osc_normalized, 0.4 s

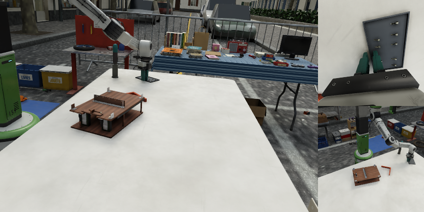R 753 346 775, 0 0 -100, 53 85 0, 16. Base. Camera 1058 -1394 1266, -10 93 -36, 99 13 7

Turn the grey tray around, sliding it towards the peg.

[-0.009, 0.004, 0.006, 0.000, 0.000, 0.000, 1.00, 0.000, 0.000, 0.000]
